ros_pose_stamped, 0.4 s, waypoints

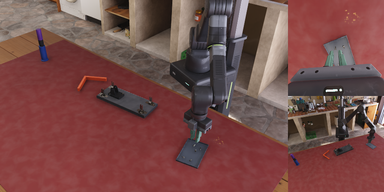R 412 442 54, 0 0 -100, -27 96 0, 15. Base. Camera 1079 1170 971, -40 -70 -59, -87 50 0
pose: {position: {x: 0.4121, y: 0.4421, z: 0.0543}, orientation: {x: -0.138, y: 0.990, z: -0.002, w: 0.001}}
gripper: {position: 0.0152}
base: {forward: 0.0000, left: 0.0000, turn_left: 0.000}

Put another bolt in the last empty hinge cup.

pose: {position: {x: 0.4119, y: 0.4420, z: 0.0517}, orientation: {x: -0.138, y: 0.990, z: -0.003, w: 0.000}}
gripper: {position: 0.0112}
base: {forward: -0.0001, left: 0.0002, turn_left: 0.000}
